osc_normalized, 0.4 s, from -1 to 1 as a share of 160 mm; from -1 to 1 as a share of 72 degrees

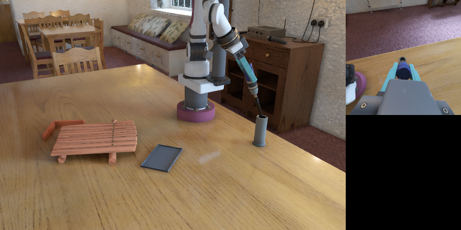R -6 320 261, -53 18 -83, 32 95 0, 30. Camera 664 1038 550, -43 -81 -41, -88 47 -1

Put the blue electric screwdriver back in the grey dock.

[-0.020, 0.005, -0.058, 0.000, 0.000, 0.000, 0.39]
